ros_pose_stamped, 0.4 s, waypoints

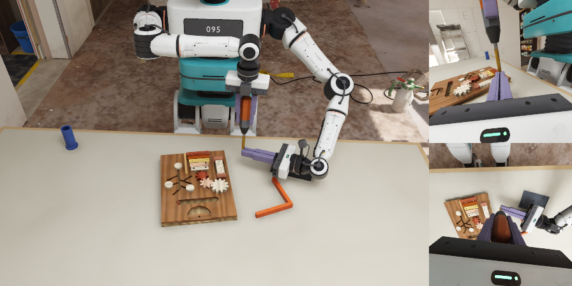R 382 120 225, 0 0 -100, 17 99 0, 33. L 384 129 81, -34 -94 -7, -94 34 0, 2. Base. Camera 1364 76 975, -75 -4 -66, -6 100 0
right_pose: {position: {x: 0.3824, y: 0.1199, z: 0.2251}, orientation: {x: -0.085, y: -0.996, z: -0.002, w: 0.003}}
right_gripper: {position: 0.0335}
left_pose: {position: {x: 0.3844, y: 0.1293, z: 0.0813}, orientation: {x: 0.421, y: -0.598, z: 0.391, w: 0.559}}
left_gripper: {position: 0.0020}
base: {forward: 0.0000, left: 0.0000, turn_left: 0.000}

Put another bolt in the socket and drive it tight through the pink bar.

right_pose: {position: {x: 0.3824, y: 0.1195, z: 0.2248}, orientation: {x: -0.086, y: -0.996, z: -0.002, w: 0.001}}
right_gripper: {position: 0.0235}
left_pose: {position: {x: 0.3843, y: 0.1300, z: 0.0818}, orientation: {x: 0.419, y: -0.600, z: 0.391, w: 0.557}}
left_gripper: {position: 0.0100}
base: {forward: -0.0003, left: 0.0000, turn_left: 0.000}
